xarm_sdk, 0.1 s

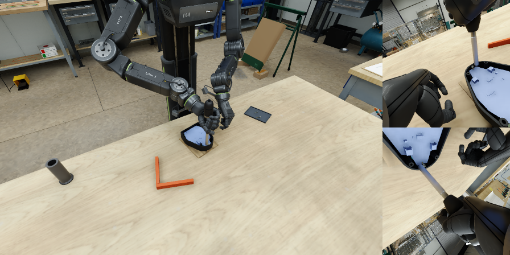R 592 -220 161, 94 -29 -16, 21 90 -39, 0, tips 31 55 85, 16 29 61, 4 28 62, -7 24 60, -19 27 58. L 485 -108 44, 3 -34 -94, -100 -8 0, 5, tips 14 -27 91, 15 -51 92, 6 -37 62, -9 -34 56, -18 -33 50. Base. Camera 946 -495 617, -63 34 -70, 49 87 -1
right.set_servo_cartesian([591.7, -220.4, 161.2, -112.4, 65.4, -127.4])
right.set_gripper_position(0)
right.move_thumb(31.1, 54.9, 85.4)
right.move_index(16.0, 28.6, 61.5)
right.move_middle(4.3, 28.0, 61.6)
right.move_ring(-7.4, 24.3, 59.6)
right.move_little(-19.0, 27.2, 57.6)
left.set_servo_cartesian([485.4, -108.2, 44.3, -179.9, -19.9, -85.6])
left.set_gripper_position(50)
left.move_thumb(14.4, -26.8, 90.6)
left.move_index(15.3, -51.4, 91.8)
left.move_middle(5.6, -36.9, 62.0)
left.move_ring(-8.7, -34.3, 55.5)
left.move_little(-17.9, -32.9, 50.1)
base.move(0.0, 0.0, 0.0)

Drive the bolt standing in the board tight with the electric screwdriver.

right.set_servo_cartesian([591.0, -220.1, 159.1, -112.2, 65.3, -127.2])
right.move_thumb(28.0, 62.0, 81.4)
right.move_index(16.5, 38.6, 45.4)
right.move_middle(4.1, 34.9, 42.5)
right.move_ring(-8.4, 35.3, 37.7)
right.move_little(-18.2, 33.2, 37.5)
left.set_servo_cartesian([485.6, -108.4, 44.2, -180.0, -19.9, -85.6])
left.set_gripper_position(49)
left.move_thumb(14.7, -27.4, 90.5)
left.move_index(15.3, -50.7, 91.5)
left.move_middle(5.6, -36.9, 62.1)
left.move_ring(-8.6, -34.3, 55.1)
left.move_little(-17.8, -32.9, 49.5)
